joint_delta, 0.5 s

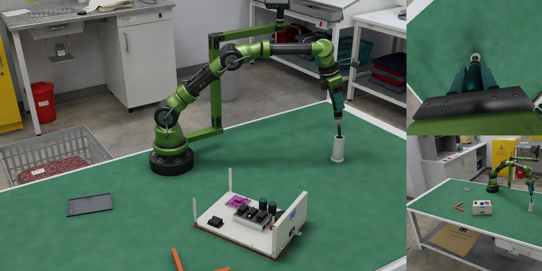R joints -56 43 11 50 -30 82 152, 292 535 231, 12 29 -95, 93 -38 0, 32. Camera 1417 -569 905, -79 40 -46, 47 88 -4

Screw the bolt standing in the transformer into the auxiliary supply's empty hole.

R519423510577530450514468
